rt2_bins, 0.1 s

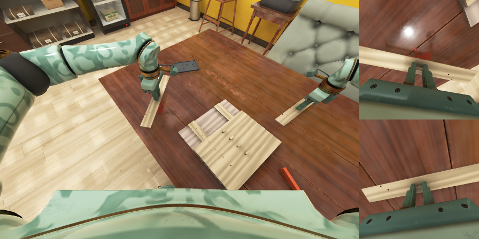R 528 -600 19, 0 0 -100, 54 -84 0, 17. L 541 104 80, 1 0 -100, -98 21 -1, 17. Base. Head 0 60. Camera 175 0 500, 50 0 -87, 0 -100 0

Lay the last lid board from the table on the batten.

0 127 129 130 128 128 128 232 128 128 128 128 128 128 232 128 128 128 128 128
